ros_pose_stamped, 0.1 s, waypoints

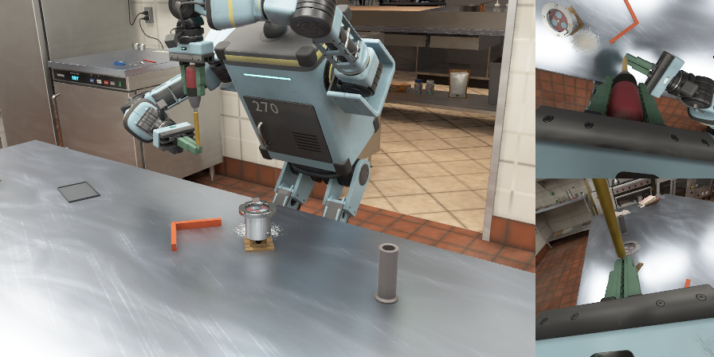R 449 -22 203, 15 97 -17, 99 -15 0, 2. L 450 -11 360, -1 0 -100, 2 -100 0, 36. Base. Camera 1440 1010 630, -73 -59 -34, -62 79 -3
right_pose: {position: {x: 0.4487, y: -0.0224, z: 0.2031}, orientation: {x: -0.582, y: -0.498, z: -0.488, w: 0.419}}
right_gripper: {position: 0.0018}
left_pose: {position: {x: 0.4498, y: -0.0112, z: 0.3599}, orientation: {x: 1.000, y: 0.011, z: -0.004, w: 0.002}}
left_gripper: {position: 0.0357}
base: {forward: 0.0000, left: 0.0000, turn_left: 0.000}

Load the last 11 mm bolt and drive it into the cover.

right_pose: {position: {x: 0.4487, y: -0.0226, z: 0.2045}, orientation: {x: -0.581, y: -0.497, z: -0.488, w: 0.420}}
right_gripper: {position: 0.0001}
left_pose: {position: {x: 0.4498, y: -0.0111, z: 0.3538}, orientation: {x: 1.000, y: 0.011, z: -0.004, w: 0.001}}
left_gripper: {position: 0.0257}
base: {forward: 0.0000, left: -0.0005, turn_left: 0.000}
